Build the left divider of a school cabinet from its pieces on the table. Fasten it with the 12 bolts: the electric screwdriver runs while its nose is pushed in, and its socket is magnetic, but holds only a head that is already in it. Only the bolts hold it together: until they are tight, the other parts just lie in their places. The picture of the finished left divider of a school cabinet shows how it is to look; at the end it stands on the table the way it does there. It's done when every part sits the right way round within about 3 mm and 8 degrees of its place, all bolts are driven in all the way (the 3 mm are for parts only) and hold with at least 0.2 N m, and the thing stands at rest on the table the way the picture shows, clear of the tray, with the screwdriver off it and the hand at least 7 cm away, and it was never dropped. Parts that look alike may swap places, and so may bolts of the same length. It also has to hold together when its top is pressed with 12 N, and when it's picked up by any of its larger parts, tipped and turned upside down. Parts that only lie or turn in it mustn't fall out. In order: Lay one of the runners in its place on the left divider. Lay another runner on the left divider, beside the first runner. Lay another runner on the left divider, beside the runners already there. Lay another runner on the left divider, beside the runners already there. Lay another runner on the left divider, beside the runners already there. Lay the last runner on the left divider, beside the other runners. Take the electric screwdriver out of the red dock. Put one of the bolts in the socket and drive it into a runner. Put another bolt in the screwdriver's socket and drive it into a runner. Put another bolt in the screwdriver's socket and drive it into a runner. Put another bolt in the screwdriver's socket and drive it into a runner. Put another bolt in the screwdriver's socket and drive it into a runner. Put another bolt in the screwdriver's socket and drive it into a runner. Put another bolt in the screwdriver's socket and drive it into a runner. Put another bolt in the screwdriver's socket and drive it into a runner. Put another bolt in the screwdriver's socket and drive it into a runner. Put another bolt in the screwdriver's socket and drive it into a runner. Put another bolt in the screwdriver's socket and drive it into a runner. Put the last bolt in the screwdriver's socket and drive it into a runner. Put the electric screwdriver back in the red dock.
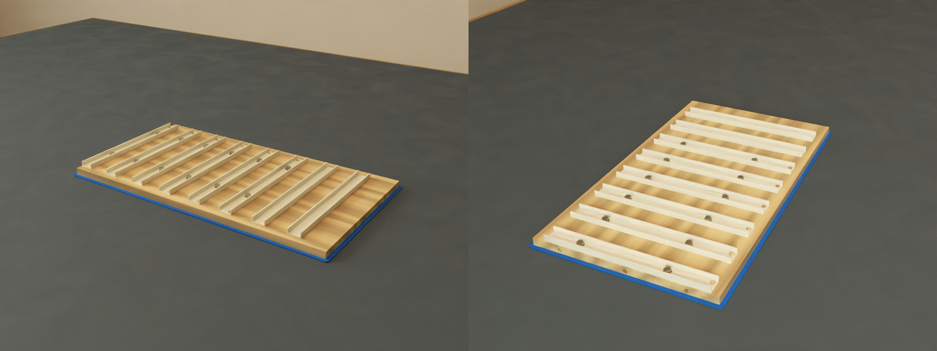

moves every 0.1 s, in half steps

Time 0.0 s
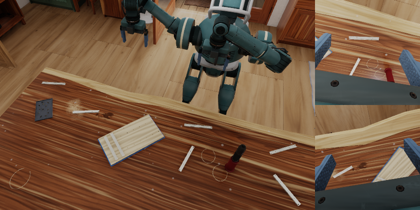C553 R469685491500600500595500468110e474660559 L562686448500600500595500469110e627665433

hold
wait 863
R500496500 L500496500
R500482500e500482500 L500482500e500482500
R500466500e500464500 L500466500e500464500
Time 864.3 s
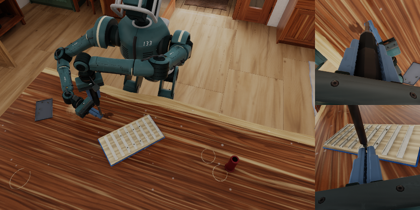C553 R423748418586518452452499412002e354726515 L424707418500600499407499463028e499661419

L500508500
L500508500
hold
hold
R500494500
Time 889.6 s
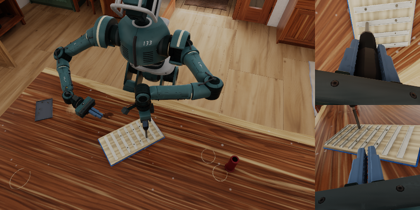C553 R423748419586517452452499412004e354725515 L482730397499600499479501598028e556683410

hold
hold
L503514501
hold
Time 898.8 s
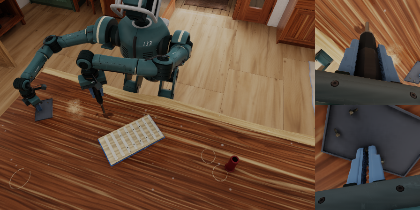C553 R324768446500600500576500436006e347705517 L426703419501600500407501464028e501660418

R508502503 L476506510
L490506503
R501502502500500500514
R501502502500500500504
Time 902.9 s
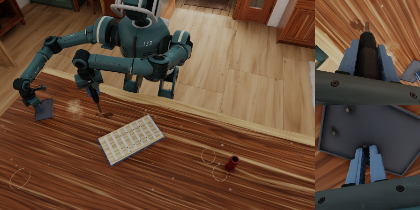C553 R324768444500600499577500436006e347706515 L423704420500600500407500463028e498661419

R499504503501500502491
hold
hold
hold
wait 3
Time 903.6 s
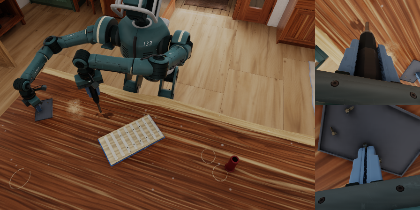C553 R324768445499600500577500436002e347706516 L423704420500600500407500463028e498661419

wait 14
R498498501
R500484500
R512466496498502496500e496482505
R539454493496508493500
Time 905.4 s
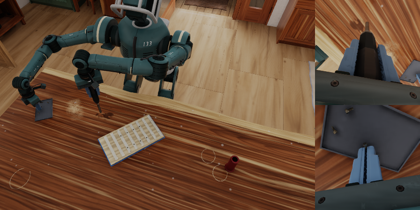C553 R325763444501600499576499434002e346704516 L423704420500600500407500463028e498661419

R568454488493516486500
R588466479490524476500
R598478477488532468500
R605482473488538459500
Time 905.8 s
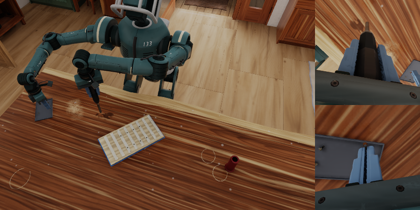C553 R345756440518598489559481422002e346702519 L423704420500600500407500463028e498661420

R608480474490542454500
R608482474492544450500
R607486472495542446500
R604486471496540444500
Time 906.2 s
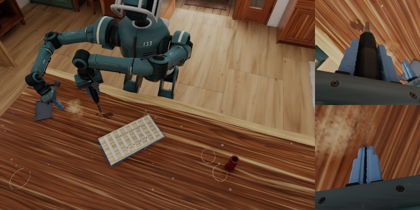C553 R366753435544587476526463411002e346703523 L423704420500600500407500463028e498661420

R602488470500538444500
R604488467504536442500
R608488465506534441500
R606488470509530439500
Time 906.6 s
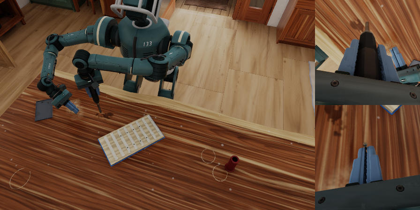C553 R388750428568563463484463408002e347707523 L423704420500600500407500463028e498661420

R605488473511526438500
R603494472512522440500e513544482
R596498473512516444500
R588498475509512453500
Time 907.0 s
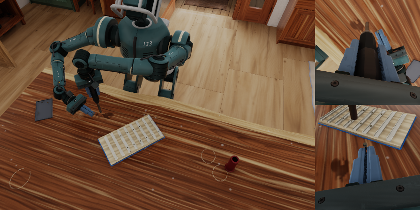C553 R413749422584529455456489411002e350717519 L423704420500600500407500463028e498661419

R575496480509508464500
R552496487506504477500
R532500493504502487500
R514500497
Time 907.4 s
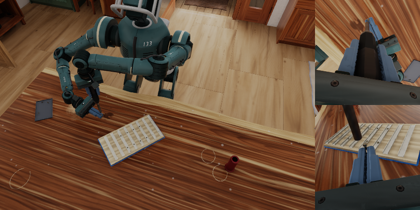C553 R423748419587517453452500412002e354725515 L423704420500600500407500463028e498661419

hold
hold
hold
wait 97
L502502495
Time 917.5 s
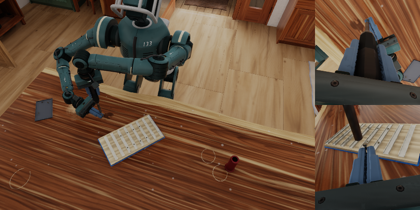C553 R423748419587518453452500412002e354725515 L423704420500600500407500463028e498661419

L502506490
L502508490
L502506495
L502506499
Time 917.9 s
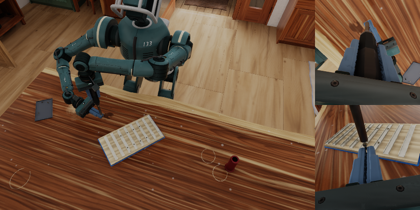C553 R423748419587518453452500412002e354725515 L423706418500600500407500463028e498662419

L501506502
L501506502
L500504500
L500502500
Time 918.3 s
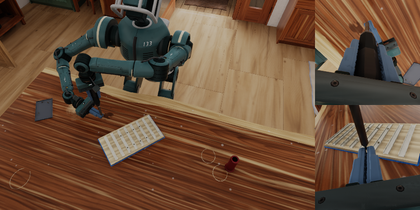C553 R423748419587518453452500412002e354725515 L423707418500600500407500463028e499663418

R500498500
hold
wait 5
R500498500499500498500
hold
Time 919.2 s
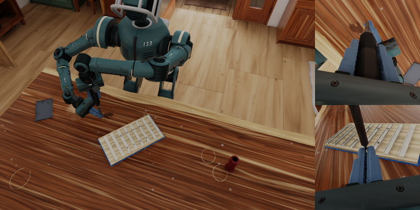C553 R423748419587518453452500412002e354725515 L423707418500600500407500463028e499663418

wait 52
L498500501
hold
L496500502
L496500502
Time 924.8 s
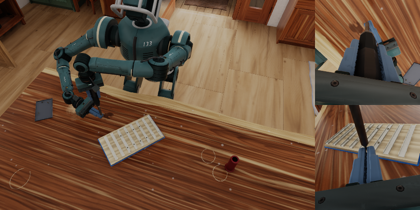C553 R423748419587518453452500412002e354725515 L423707418500600500407500463028e498662419

hold
L498502501
L499502498501510502500
L499502498501528502500
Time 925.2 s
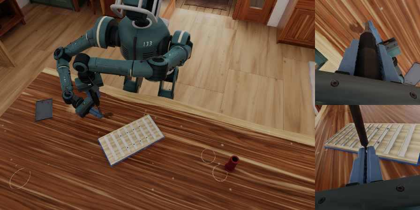C553 R423748419587518453452500412002e354725515 L423707418501600500406501465028e497663419

L499502498501550502500
L497502499501566502500
L497502499498578501500
L497500499498584501500
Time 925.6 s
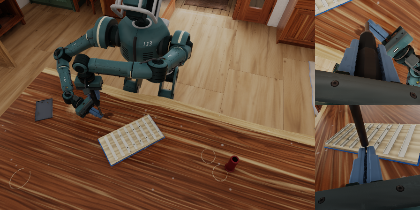C553 R423748419587518453452500412001e354725515 L423708418501600500401501511028e497665418

L496500500501586502500
L495500503500586500500
L496500505498588501500
L497500504499588503500
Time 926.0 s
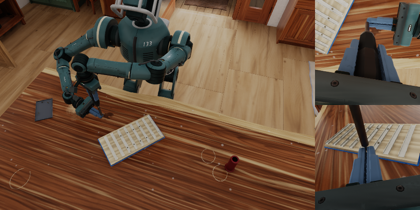C553 R423748419587517453452500412001e354725515 L422708419502600500423501564028e495666419

L499500503501584502500
L499500503501580502500
L499500503501560502500
hold
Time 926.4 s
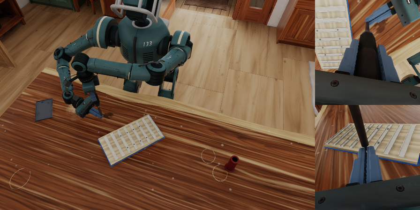C553 R423748419587517453452500412001e354725515 L422708420501600500477501597028e495668418

L498500501500506500500
hold
hold
hold
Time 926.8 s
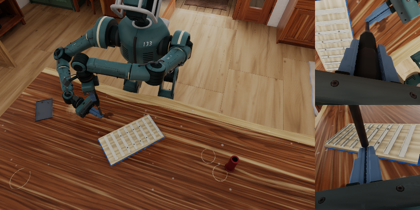C553 R423748419587517453452500412001e354725515 L422708420501600499479501598028e495668418

L500498500499500503500
hold
hold
hold
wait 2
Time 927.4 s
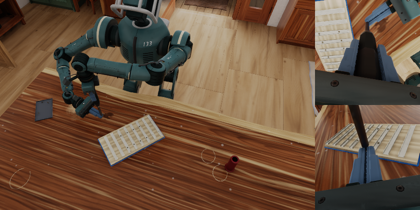C553 R423748419587517453452500412001e354725515 L422708420501600499480501598028e495668418

hold
hold
hold
hold
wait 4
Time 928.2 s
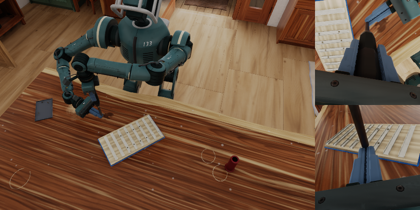C553 R423748419587517453452500412001e354725515 L422708420501600499479501598028e495668418

hold
hold
hold
hold
hold
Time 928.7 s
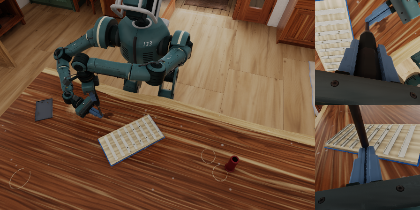C553 R423748419587517453452500412001e354725515 L422708420501600499479501598028e495668418

hold
hold
hold
hold
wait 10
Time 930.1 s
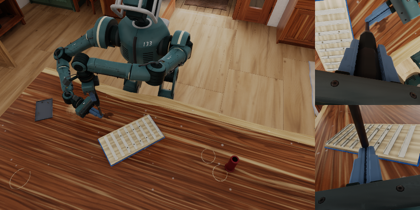C553 R423748419587517453452500412001e354725515 L422708420501600499479501598028e495668418

hold
hold
hold
hold
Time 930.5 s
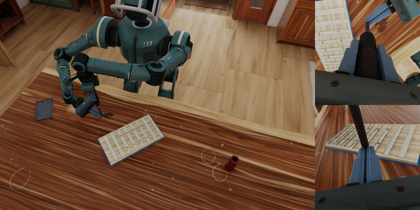C553 R423748419587517453452500412001e354725515 L422708420501600499479501598028e495668418

hold
hold
hold
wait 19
R500502500500500500514
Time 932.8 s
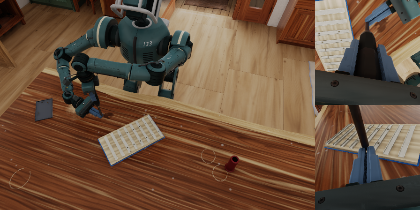C553 R423748419587517453452500412002e354725516 L422708420501600499479501598028e495668418

R500502500500500500506
R500500500
L504490500
L509476500
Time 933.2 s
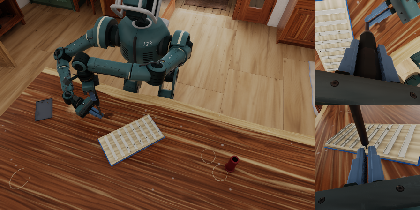C553 R423748419587517453452500412005e354726516 L422707420500600499479501598028e495668418

L531478500499500498500
L561492500
L580508497
L582520498
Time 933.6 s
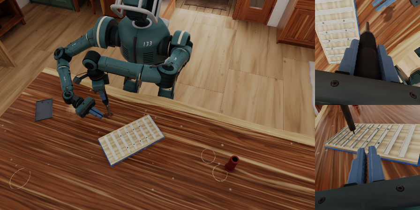C553 R423748419587517453452500412005e354725516 L436706419501600498479502598028e506667414

L585526499
L589526499503500501500
L594528499
L593530502e593516488
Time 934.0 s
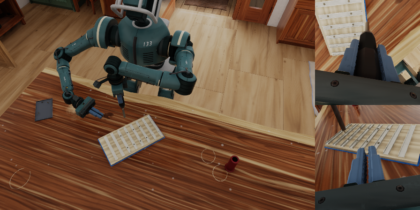C553 R423748419587517453452500412005e354725516 L455713419500600499479501598028e526672408

L591530507
L592530509500500500500
L588530504
L574528500
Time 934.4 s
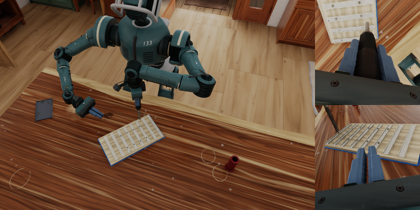C553 R423748419587517453452500412005e354725516 L474720421499600499479501598028e546676408

L551526499
L529524499
L511516499
hold
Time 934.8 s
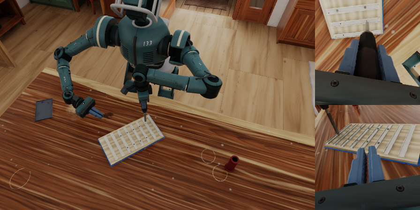C553 R423748419587517453452500412005e354725516 L480724420499600499480501598028e554679410

hold
L500498500
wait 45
L500500500
L499504498
L500508496
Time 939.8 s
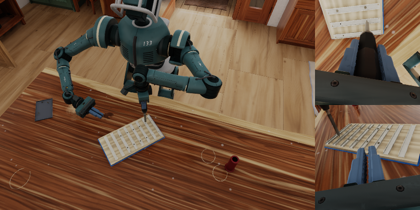C553 R423748419587517453452500412005e354725515 L480725420500600499480501598028e554680410

L500508496
L500506496
L499506498
L500506500
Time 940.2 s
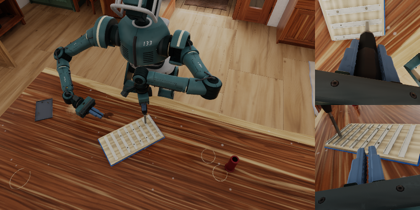C553 R423748419587517453452500412005e354725515 L480727419500600499479501598028e554681410

L499508503
L499506503
hold
L500504500
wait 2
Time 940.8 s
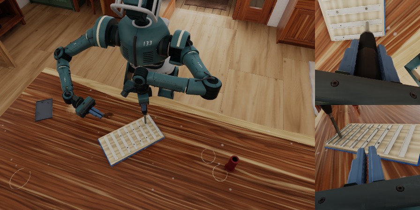C553 R423748419587517453452500412005e354725515 L480728419500600499479501598028e554681410

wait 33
L499504503
L499502503
L497502504
hold
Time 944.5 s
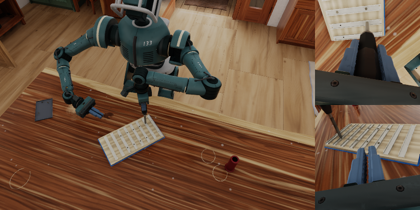C553 R423748419587517453452500412005e354725515 L479728420500600499480501598028e553681410

hold
L499500503
L501498502
L502498499
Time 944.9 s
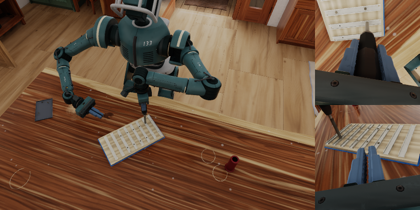C553 R423748419587517453452500412005e354725515 L479728420500600499480501598028e553681410

L504498498
L503498496
hold
hold
